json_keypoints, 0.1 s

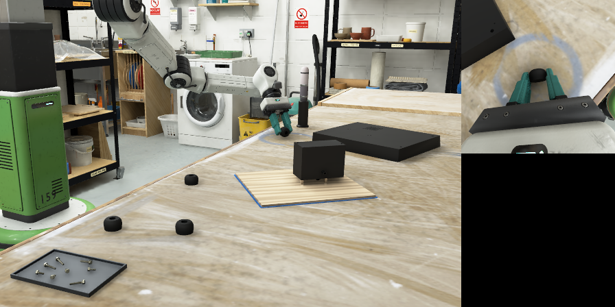R 667 439 28, 49 -40 -77, -64 -77 -1, 34. Base. Camera 1249 -1096 375, -44 86 -26, 89 46 0
{"arm": {"points": [608.0, 487.6, 120.3, 684.3, 459.6, 28.0, 649.9, 418.5, 27.7]}, "base": [0.0, 0.0, 0.000]}

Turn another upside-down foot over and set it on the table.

{"arm": {"points": [600.1, 494.0, 107.7, 682.5, 457.7, 24.7, 651.2, 420.2, 24.4]}}
